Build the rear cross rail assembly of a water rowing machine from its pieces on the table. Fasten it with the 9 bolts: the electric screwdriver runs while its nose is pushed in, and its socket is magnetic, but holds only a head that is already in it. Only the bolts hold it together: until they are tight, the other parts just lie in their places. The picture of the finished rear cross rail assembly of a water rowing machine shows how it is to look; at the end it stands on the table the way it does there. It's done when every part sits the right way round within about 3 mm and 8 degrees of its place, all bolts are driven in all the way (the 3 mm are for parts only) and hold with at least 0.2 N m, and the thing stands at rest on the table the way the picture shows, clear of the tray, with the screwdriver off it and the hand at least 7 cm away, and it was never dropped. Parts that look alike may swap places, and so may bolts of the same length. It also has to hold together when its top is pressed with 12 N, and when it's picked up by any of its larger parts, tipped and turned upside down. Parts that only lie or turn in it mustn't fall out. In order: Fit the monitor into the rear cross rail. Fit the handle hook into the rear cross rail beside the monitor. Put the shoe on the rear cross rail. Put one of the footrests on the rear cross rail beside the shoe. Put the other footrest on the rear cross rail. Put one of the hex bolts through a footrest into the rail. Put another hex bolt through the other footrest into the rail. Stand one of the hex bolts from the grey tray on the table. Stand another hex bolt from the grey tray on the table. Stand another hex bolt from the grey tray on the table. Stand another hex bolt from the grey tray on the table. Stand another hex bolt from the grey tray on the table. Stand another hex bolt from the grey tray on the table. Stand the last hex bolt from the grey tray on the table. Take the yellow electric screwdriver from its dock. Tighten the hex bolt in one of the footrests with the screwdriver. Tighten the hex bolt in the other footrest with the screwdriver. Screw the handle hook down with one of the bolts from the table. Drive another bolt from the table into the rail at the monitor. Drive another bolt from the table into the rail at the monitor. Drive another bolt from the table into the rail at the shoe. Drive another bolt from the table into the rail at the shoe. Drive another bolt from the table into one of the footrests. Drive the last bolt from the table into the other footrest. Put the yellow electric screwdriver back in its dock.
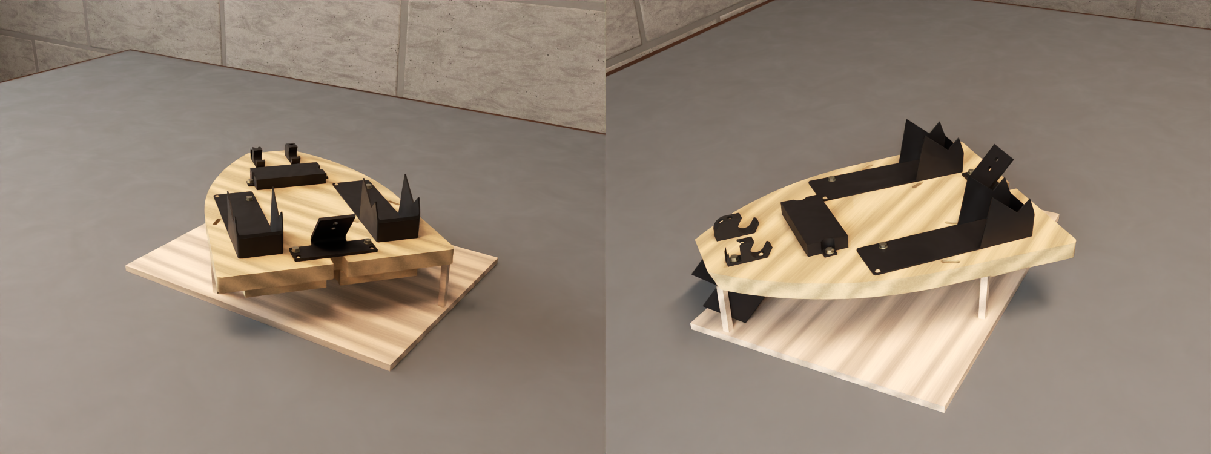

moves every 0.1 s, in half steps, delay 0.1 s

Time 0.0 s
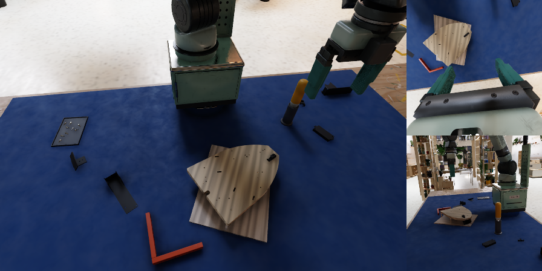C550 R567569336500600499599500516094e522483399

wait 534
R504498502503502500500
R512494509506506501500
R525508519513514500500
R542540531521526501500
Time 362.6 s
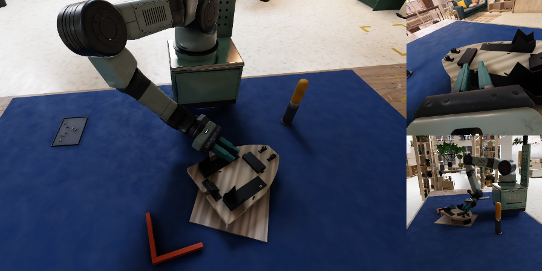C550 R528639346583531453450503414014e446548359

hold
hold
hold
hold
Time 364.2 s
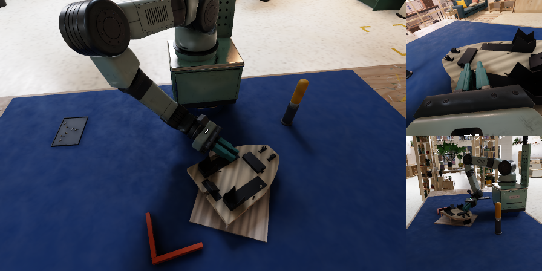C550 R528640347583531453450503414014e448547358

hold
hold
hold
hold
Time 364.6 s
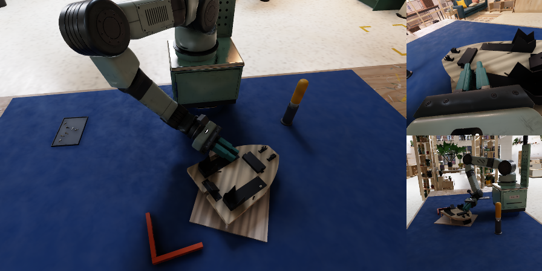C550 R528640347583531453450503414014e448547358

hold
hold
hold
hold
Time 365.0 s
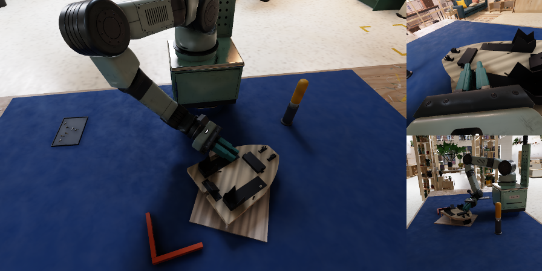C550 R528640347583531453450503414014e448547358

hold
hold
hold
hold
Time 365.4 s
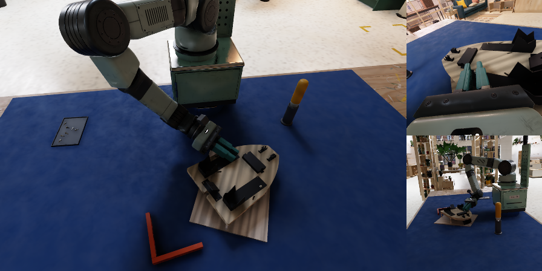C550 R528640347583531453450503414014e448547358

hold
hold
hold
hold
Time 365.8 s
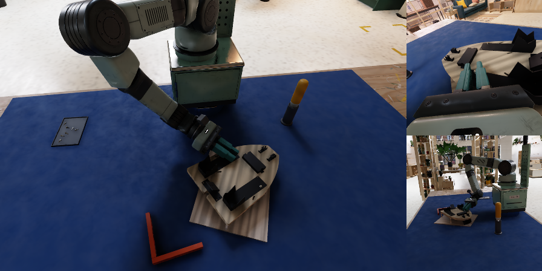C550 R528640347583531453450503414014e448547358

hold
hold
hold
hold
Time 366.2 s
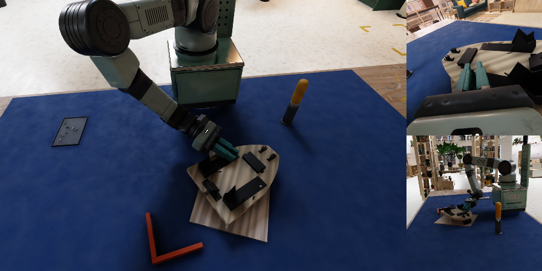C550 R528640347583531453450503414014e448547358

hold
hold
hold
hold
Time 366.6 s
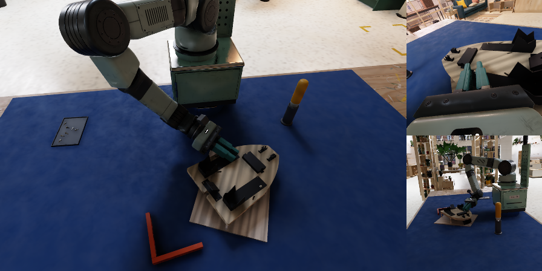C550 R528640347583531453450503414014e448547358

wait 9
R500488500
R500466500
R488442494502488503500
R469430486505472509500
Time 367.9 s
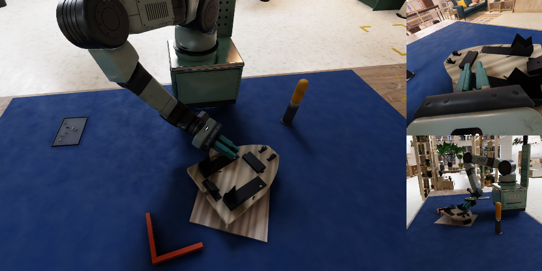C550 R526631346585533458455503411014e449538359

R446438476507454515500e544366534
R426456471508440519500
R411476471507432525500
R399488475504428528500
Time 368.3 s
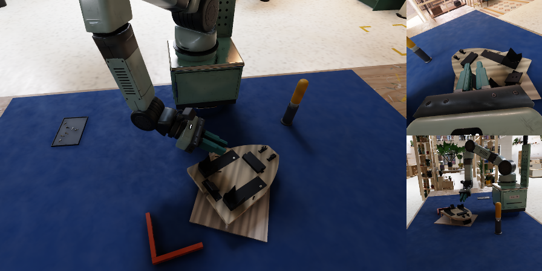C550 R512623341589546492489503401014e458517365

R391496481501428527500
R389504488498430527500
R385506494494430525500
R385508496490432523504
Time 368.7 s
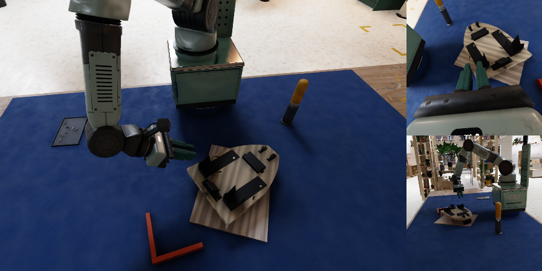C550 R489622337571562532538504408014e465518360

R380508500487432523500
R384508505488432520500
R379506508484432518497
R379506511481434515500
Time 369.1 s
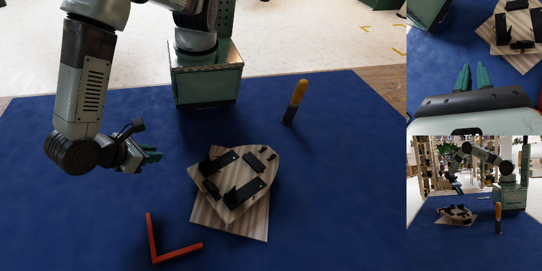C550 R460624338535577553580504441018e466522358

R383506516481436512500
R384504520480436510508
R385504525479436506500
R385502529478436505500
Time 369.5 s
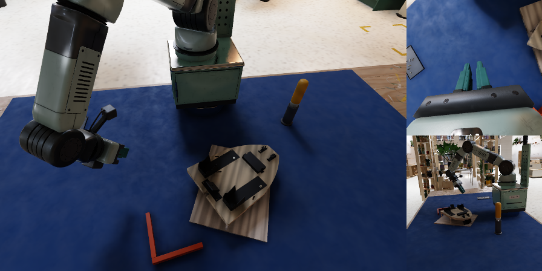C550 R438624341509585551597504477016e464518361

R392504534478438502500
R396502539479438499500
R399504544479440496500
R402504547479440496500
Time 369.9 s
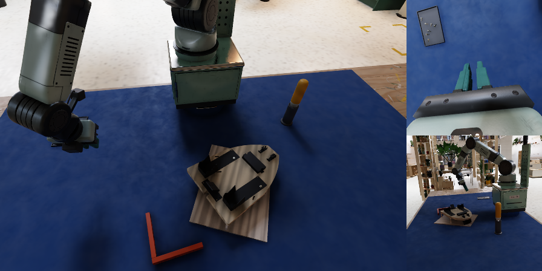C550 R416624349489592537598503520016e457510371

R407504550479442493500
R410502553480442490500
R412502559483442488500
R420504560484444487500
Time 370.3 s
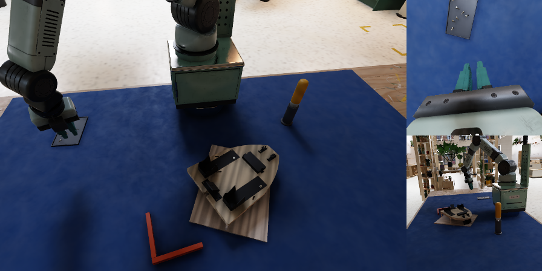C550 R397625360484597518581502559016e444505386

R422508566486444486500
R428510570488444484500
R433516576489446483500
R438522580490448485500
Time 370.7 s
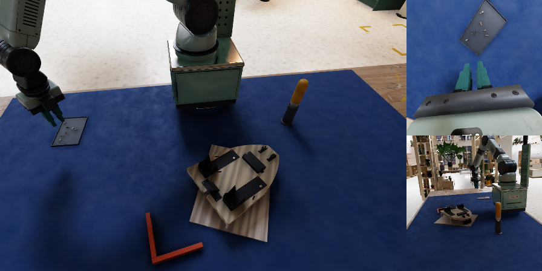C550 R381627375492600504551501586016e427508408

R442534581492448483500
R450546575495452484500
R463564563497462487500
R477582541498474491500
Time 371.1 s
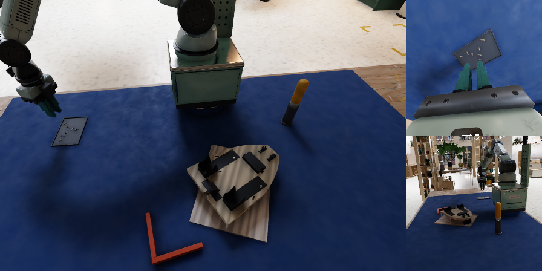C550 R370639392504600499517500599016e415520426

R489582521499488496500
R497566505
R498542501
R500516500
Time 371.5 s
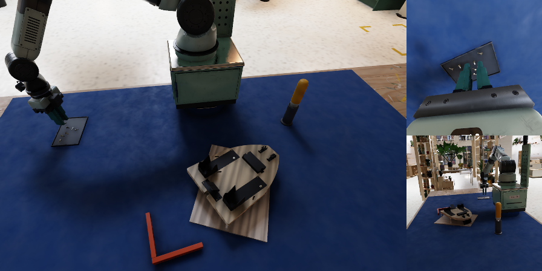C550 R369652394505600499514500599016e409532427

hold
hold
R500500500
R500500500500498500500
hold
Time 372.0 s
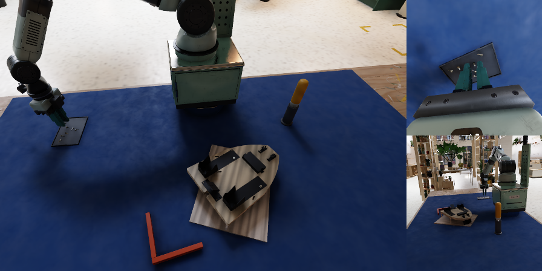C550 R369652393505600499514500599016e409532426

R500500500500500500500
hold
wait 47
R500502500500498500495
R500508500500496500500
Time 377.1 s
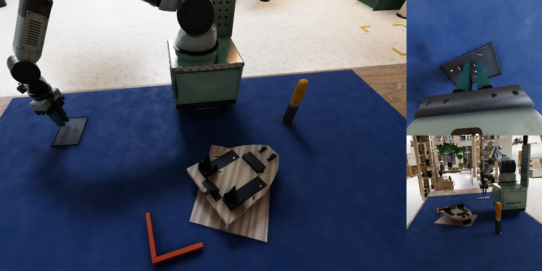C550 R369652393505600499513500599016e409532426

R500514497500494497500
R500518497
R500518500
R501518502
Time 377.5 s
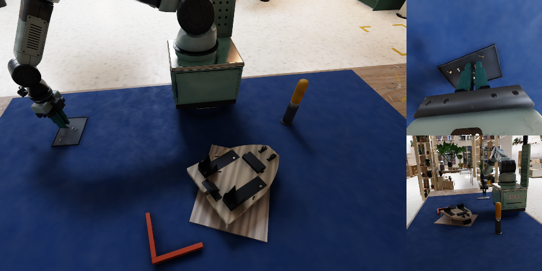C550 R369655393506600500510500599011e408535426

R500514500
R500512500
R500508500498500501489
hold
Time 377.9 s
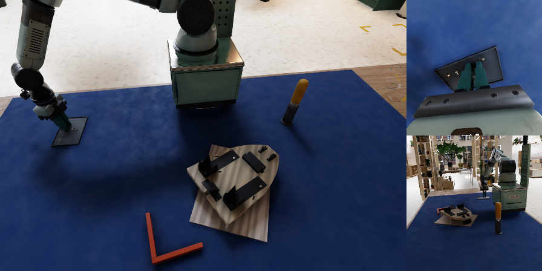C550 R369658393506600499510500599011e408537426

hold
hold
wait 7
R504498505
R509496511
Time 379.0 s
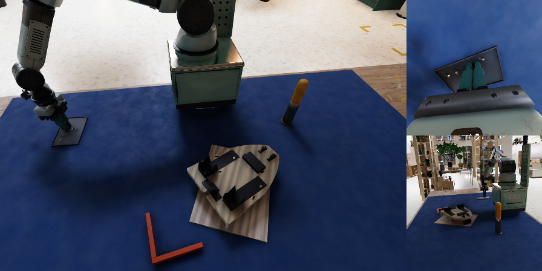C550 R369658393505600499510501599006e408537426

R511498517
R511500517
R514500517
R512498516
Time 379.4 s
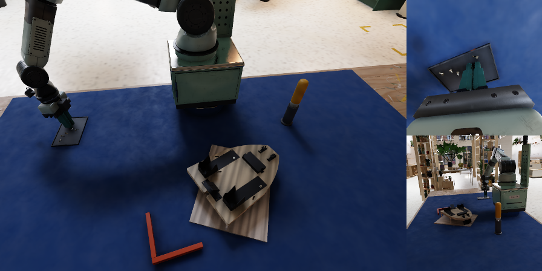C550 R372657397505600499510501599006e408534428

R509500511
R504504505502500499514
R501504502502500499505
hold
